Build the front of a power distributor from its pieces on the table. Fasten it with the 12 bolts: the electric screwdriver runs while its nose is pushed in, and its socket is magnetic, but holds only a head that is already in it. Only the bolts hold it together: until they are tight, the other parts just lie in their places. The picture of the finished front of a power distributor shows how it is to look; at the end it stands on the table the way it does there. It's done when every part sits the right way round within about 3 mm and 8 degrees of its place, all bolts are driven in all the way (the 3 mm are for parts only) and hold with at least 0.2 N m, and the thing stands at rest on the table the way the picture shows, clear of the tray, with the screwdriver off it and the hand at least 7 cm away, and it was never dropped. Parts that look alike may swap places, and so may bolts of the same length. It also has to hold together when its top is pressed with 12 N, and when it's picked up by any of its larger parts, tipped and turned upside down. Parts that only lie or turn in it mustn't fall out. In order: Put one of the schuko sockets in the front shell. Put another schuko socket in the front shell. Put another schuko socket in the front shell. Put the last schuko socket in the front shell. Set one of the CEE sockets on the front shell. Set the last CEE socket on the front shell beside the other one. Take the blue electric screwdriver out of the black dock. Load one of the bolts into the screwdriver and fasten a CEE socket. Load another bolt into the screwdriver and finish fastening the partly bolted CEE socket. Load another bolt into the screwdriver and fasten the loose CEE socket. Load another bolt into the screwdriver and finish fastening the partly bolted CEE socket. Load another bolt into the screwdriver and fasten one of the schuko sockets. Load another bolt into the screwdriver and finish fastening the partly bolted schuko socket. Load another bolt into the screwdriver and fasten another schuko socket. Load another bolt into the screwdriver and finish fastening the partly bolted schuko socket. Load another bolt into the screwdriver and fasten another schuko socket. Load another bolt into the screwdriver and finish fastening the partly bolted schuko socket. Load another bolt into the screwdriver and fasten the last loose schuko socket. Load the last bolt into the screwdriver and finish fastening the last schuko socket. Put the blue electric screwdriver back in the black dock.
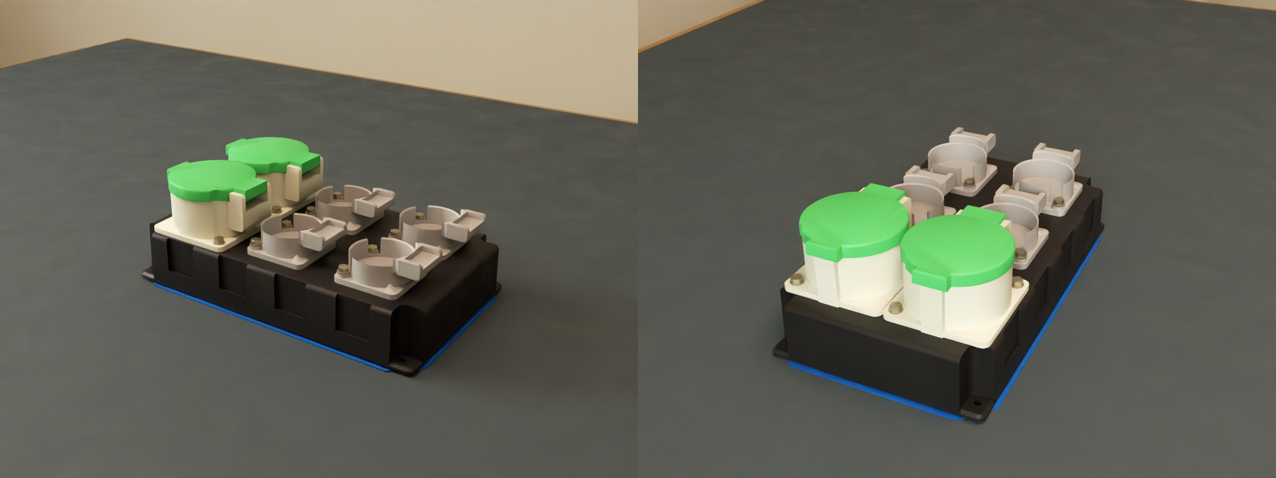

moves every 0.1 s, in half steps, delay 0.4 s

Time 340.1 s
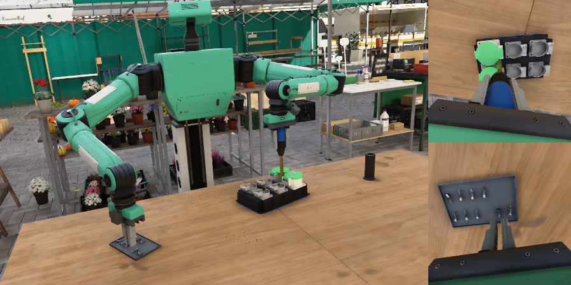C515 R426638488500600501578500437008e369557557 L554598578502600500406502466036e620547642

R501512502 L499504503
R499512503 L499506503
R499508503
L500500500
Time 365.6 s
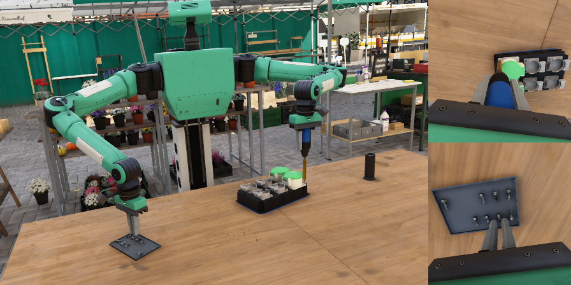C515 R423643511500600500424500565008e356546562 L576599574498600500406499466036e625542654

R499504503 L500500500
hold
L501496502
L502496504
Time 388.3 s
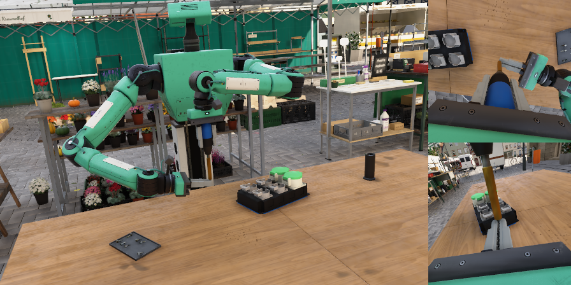C515 R487615544596515525525500403002e359587582 L487581543500600500406501466036e565539591

hold
hold
hold
hold
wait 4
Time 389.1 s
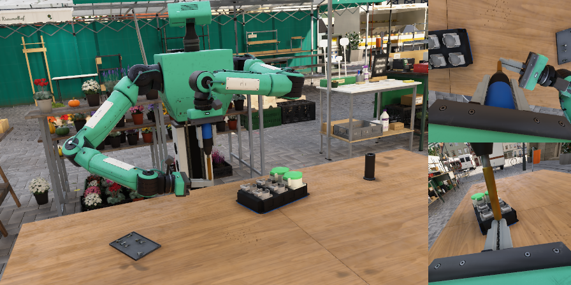C515 R487615544596515525525500403002e359587582 L487581543500600500406501466036e565539591

hold
hold
hold
hold
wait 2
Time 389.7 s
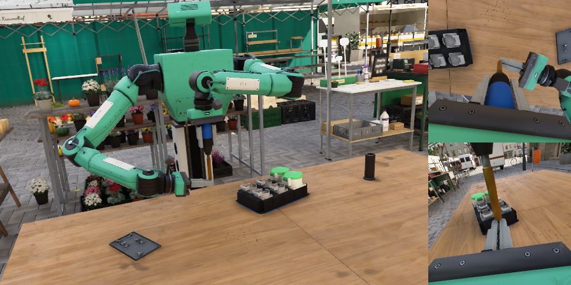C515 R487615544596515525525500403002e359587582 L487582543500600500406501466036e565539591

hold
hold
hold
hold
hold
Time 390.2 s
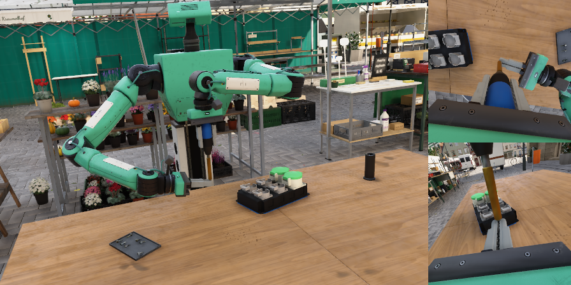C515 R487615544596515525525500403002e359587582 L487582543500600500406501466036e565539591

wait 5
R502496504500500500515
R502496504500500500511
hold
hold
R496500502 L499492503
R483498498 L499478503
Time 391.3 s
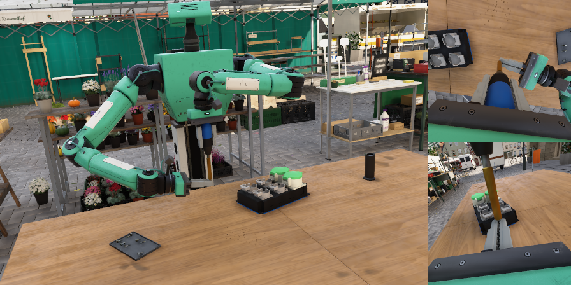C515 R487615544596515525525500403005e359587582 L487582543501600500406501466036e565539591

R467496493496500502500 L502462504
R444504481487498514500 L509442509e506468499
R425516468478496530500 L516428516e514454501
R411524458470492544500e461420478 L527412524e527428508
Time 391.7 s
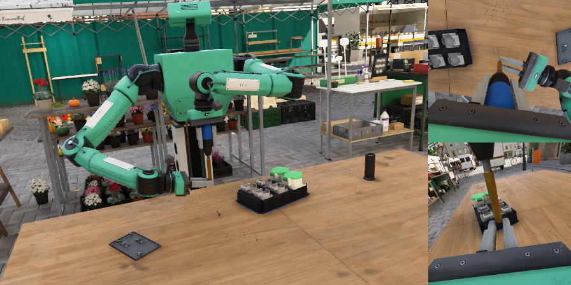C515 R487615544596515525525500403013e359587582 L486582543500600500406500466036e565540591

R404528455463490553496 L534404529e536412516
R401530454459486557500 L546404538e546414525
R402538458459482562500 L556422547e553424534
R400532455462480564500 L566434553e564442542
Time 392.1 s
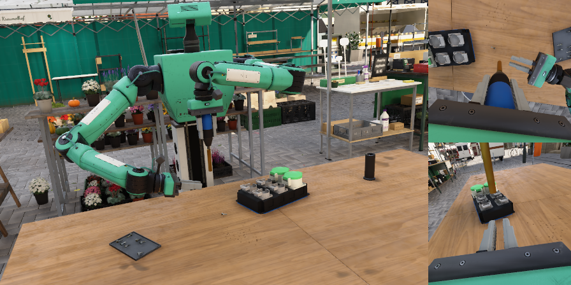C515 R476617540593527525527495404013e352581581 L488572545500600500406500466036e567534591

R399526450463478566500 L573446558e570458548
R395528451466474567500 L580468566e579460559
R395524451470474565500 L582484566e580472566
R393520452475474562500 L583498568
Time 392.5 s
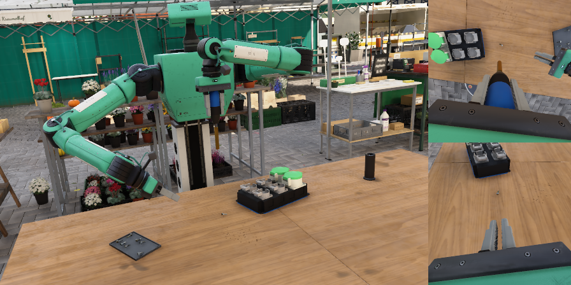C515 R455624530572566519541482411008e346565577 L497555552500600500406500466036e577517596

R400524455481476556500 L583514568
R422526466488482541500 L579534564
R449528478493490524500 L571552559e565534564
R475526491495496512500 L558572548
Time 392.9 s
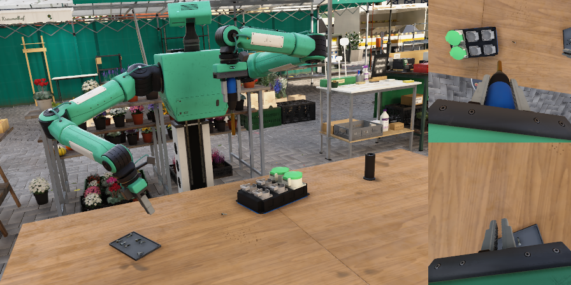C515 R433629519532594508563485424008e346556573 L512547564500600499406500466036e593508608

R493520499498498505500 L546582538
R501512502 L535594531
L530596525
L527598524e522550531
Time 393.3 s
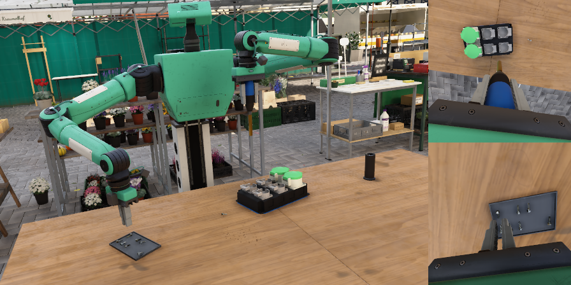C515 R417635511502600501575499433008e348555571 L528554577500600500406500466036e608513622

Re504500498 L524596523
L520584519e515558526
Re505494497 L515568515
R500502504 L509556511e504542511
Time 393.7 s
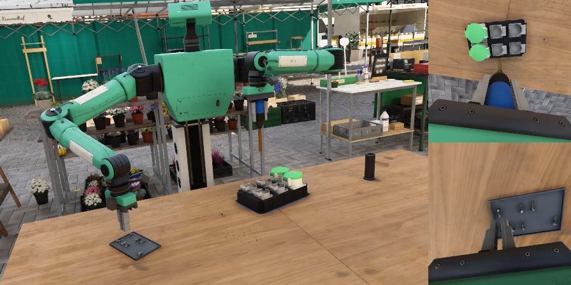C515 R416638511500600500575500434008e349556570 L536573583500600500406500466036e615524631

L502536504
L500514500
hold
hold
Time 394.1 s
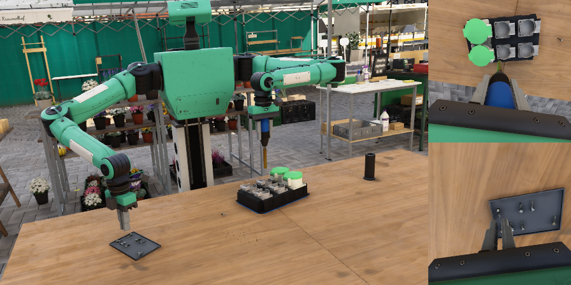C515 R416638511500600500575500434008e349555570 L540592587500600500406500466036e619535636

hold
hold
hold
hold
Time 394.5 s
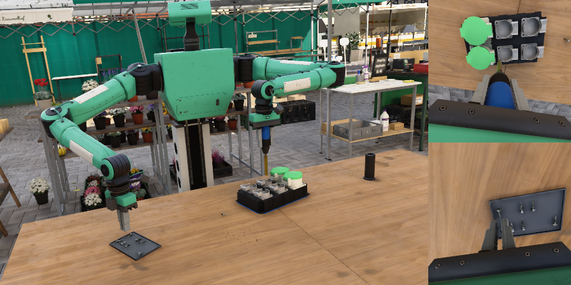C515 R416638511500600500575500434008e349556570 L541597587500600500406500466036e619538637

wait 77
R509498504500508500500
R522496511500520500500
R542496518500538500500
R557494525500556500500
R566494528500568500500
R566494528498574501500
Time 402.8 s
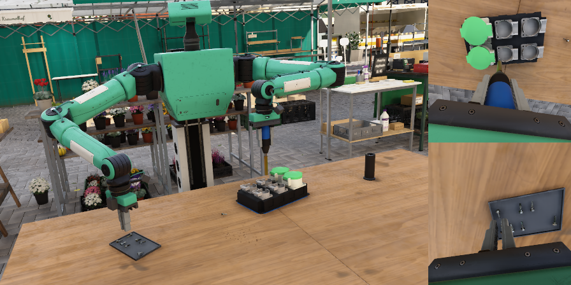C515 R417638511500600500572500431008e349556570 L541597587500600500406500466036e619538637

R562494525498576501500
R557494525500578500500
R554496523500578500500
R552496524500576500500
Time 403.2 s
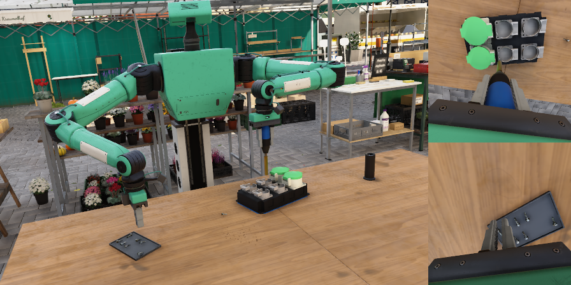C515 R428638516500600500539500408008e353559568 L541597587500600500406500466036e619538637

R551494522499576498500
R550496520499578498500
R548496521500578500500
R548496521500576500500
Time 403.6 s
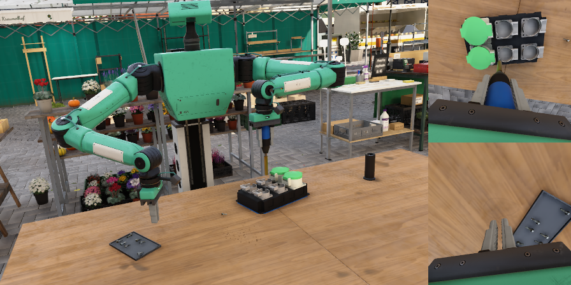C515 R440637521499600500484500401008e360564565 L541597587500600500406500466036e619538637

R548494521500576500500
R548496521500578500500
R548496521500578500500
R548496521500576500500
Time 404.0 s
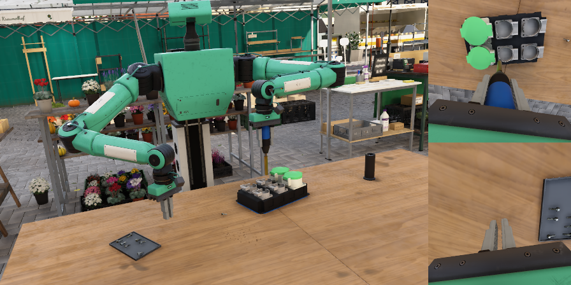C515 R451636525500600500435500424008e366569564 L541597587500600500406500466036e619538637

R547496522498576501500
R548496521500576500500
R548494521500576500500
R550494520500578500500
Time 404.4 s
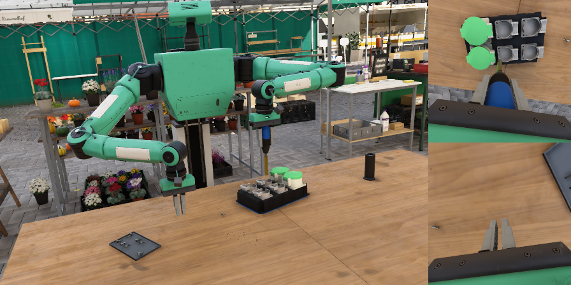C515 R461636529500600500405500470008e373575563 L541597587500600500406500466036e619538637

R552496524500578500500
R552496524500576500500
R555496525500576500500e556528501
R558494523500578500500
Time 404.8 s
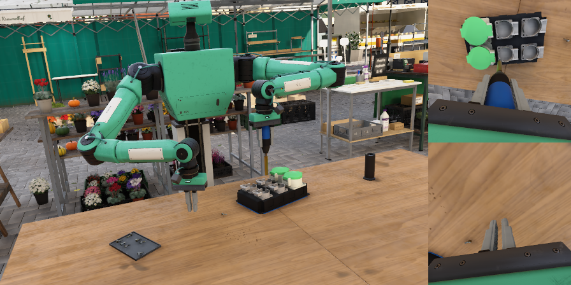C515 R471635533500600500403500524008e381581563 L541597587500600500406500466036e619538637

R564494524500576500500
R566496528500576500500
R561502528500566500500
R549512523500548500500
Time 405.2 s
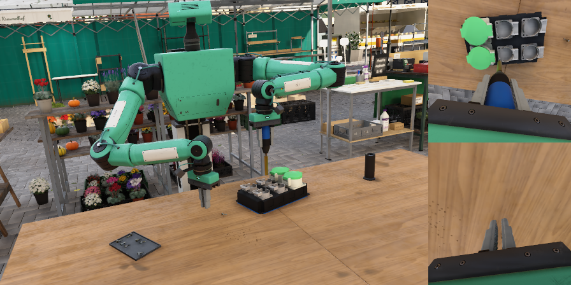C515 R482635538500600500431500572008e392588564 L541597587500600500406500466036e619538637

R531518515498528501500
R512520505498512501500
R501516502
hold
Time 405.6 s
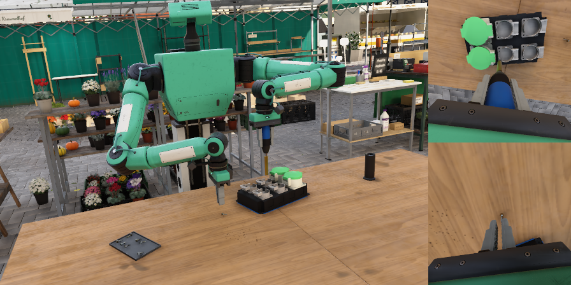C515 R495635543500600501474499597008e405594567 L541597587500600500406500466036e619538637

hold
hold
hold
hold
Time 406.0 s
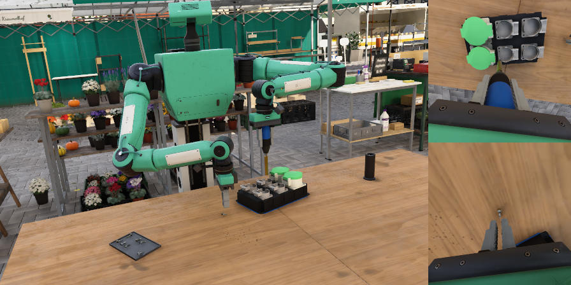C515 R498639544500600500482500598008e410597569 L541597587500600500406500466036e619538637

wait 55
R499500503
R497510504500502500500
R496522502502506499500
R496530502
R498530501499504498500
R498520501
R499508503
